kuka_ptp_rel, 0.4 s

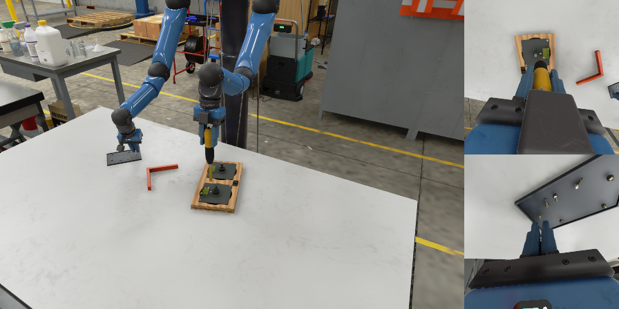R joints -3 36 46 -8 -105 159, 548 -225 34, -37 -16 -91, 39 -92 0, 7. L joints 0 44 74 0 -109 0, 694 219 253, 16 0 -99, 0 -100 0, 31. Torso joints 687. Base. Camera 1494 615 791, -78 -30 -55, -37 93 1

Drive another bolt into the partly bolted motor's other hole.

R: PTP_REL {A1 0.02, A2 -0.04, A3 -1.70, A4 -0.16, A5 1.74, A6 -0.28}
R: GRIP(8.7)
L: GRIP(0.0)
